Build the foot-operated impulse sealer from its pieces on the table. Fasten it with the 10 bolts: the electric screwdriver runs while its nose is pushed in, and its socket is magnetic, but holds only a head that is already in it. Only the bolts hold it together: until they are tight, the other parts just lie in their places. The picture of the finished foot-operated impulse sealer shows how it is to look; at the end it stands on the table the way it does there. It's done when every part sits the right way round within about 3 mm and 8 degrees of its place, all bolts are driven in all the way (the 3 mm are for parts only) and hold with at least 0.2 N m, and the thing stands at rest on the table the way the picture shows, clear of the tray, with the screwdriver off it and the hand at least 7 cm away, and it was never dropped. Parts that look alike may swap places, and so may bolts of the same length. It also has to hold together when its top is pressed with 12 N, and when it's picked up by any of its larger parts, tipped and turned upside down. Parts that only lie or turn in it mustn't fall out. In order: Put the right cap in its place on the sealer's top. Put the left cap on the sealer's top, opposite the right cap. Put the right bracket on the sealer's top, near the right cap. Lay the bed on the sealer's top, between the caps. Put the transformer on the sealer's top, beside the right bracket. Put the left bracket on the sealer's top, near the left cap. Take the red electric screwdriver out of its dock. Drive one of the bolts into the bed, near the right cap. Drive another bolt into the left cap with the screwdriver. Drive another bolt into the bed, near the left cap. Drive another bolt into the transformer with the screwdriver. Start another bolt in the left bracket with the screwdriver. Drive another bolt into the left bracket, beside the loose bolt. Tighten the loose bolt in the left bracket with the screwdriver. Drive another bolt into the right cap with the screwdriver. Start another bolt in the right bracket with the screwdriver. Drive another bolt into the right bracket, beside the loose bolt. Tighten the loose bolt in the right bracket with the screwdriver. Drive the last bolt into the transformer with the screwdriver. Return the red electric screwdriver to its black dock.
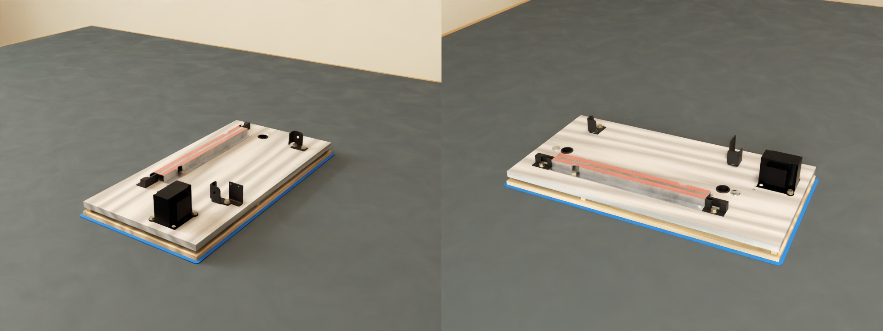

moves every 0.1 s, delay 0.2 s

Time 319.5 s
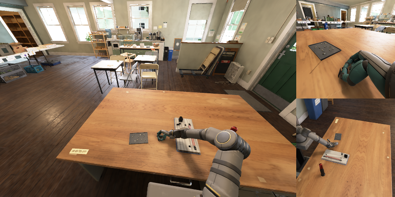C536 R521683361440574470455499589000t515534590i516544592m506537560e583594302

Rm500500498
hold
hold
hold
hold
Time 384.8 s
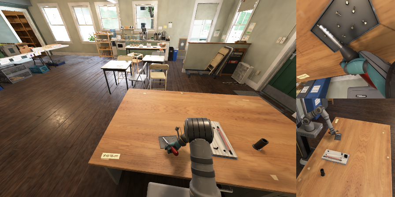C536 R530668334403510477515597479000t531555585i517529562m505528560e547575307

hold
hold
R500499501
hold
hold
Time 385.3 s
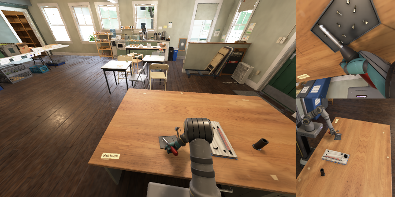C536 R529668334403510477515597479000t530555586i516529562m505528560e547575307

hold
Rm499511484
hold
hold
hold
Rm500511485
hold
Rt498507496
Rm501511485
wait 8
Rt499507495
hold
hold
hold
hold
R500500501i500507480
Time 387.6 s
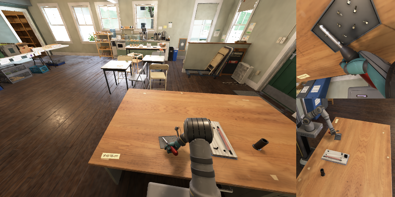C536 R529668334403510477515597479000t531555585i517529562m505528560e547575307

R500500502
R500500503
Rt498507496
R499500502
hold
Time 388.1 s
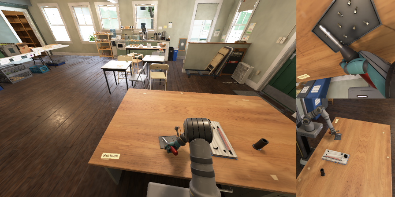C536 R529668335403510477515597479000t531555585i516529562m505528560e547575307

R499499501i501507479
R500499501
hold
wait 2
Rt498507495
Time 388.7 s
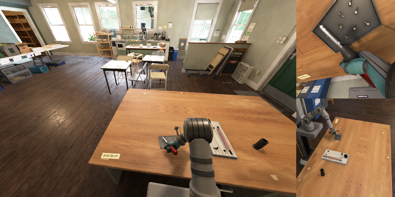C536 R529668335403510478515597478000t530555586i516529562m505528560e547575307

hold
hold
hold
Ri502507480
hold
hold
hold
Rt497506496
hold
hold
Rm500510484
hold
hold
Ri501507480
Rt498506497
hold
hold
Rm500511485
Rt498507496
hold
hold
hold
hold
hold
hold
hold
hold
Rt499507495
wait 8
R501495499
R502488497t498507496
R509479498499503499500
R518471500499509498500
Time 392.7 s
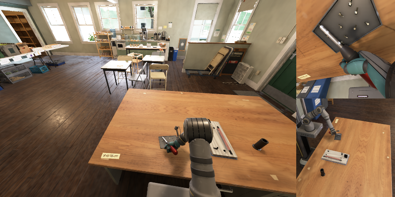C536 R529667335403510478515596478000t531555585i517529562m504528560e547575307

R532469506499518497500
R545470511498527497500
R554473515497534497500
R560476517496538498500
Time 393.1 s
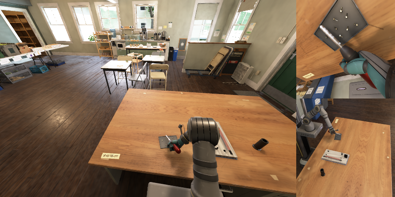C536 R536659337401512491514596475000t531555586i517529562m504528560e549569302

R561478518496539500500
R560480519495540501500
R560481519495540503500t497507495e515497493
R559481520495540504500
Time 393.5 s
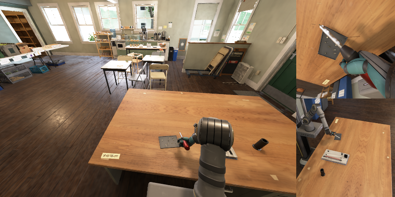C536 R554653343405513529503595468000t531555586i517529562m504528560e555566298

R559482520495539505500
R557483520495539507500
R556484519496539508500
R555485520496539510500t498506496
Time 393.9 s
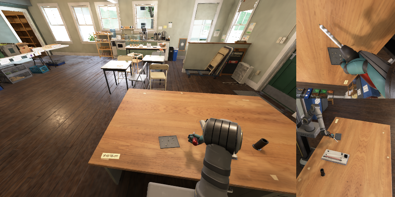C536 R571647350424512563485592465000t530555585i516529562m504528560e559565296

R555486520496539511500
R555487520496538513500t498506497
R554488521497538515500
R553488521498537516500
